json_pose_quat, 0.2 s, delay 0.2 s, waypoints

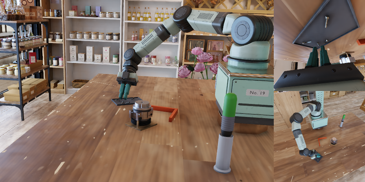R 522 -187 35, 11 62 -78, -99 17 0, 12. Camera 312 1167 430, 10 -96 -26, -99 -11 3
{"arm": {"position": [0.522, -0.187, 0.035], "rotation": [0.256, -0.606, 0.722, 0.216], "gripper": 0.012}}

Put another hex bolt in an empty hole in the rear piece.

{"arm": {"position": [0.523, -0.188, 0.024], "rotation": [0.283, -0.598, 0.712, 0.238]}}
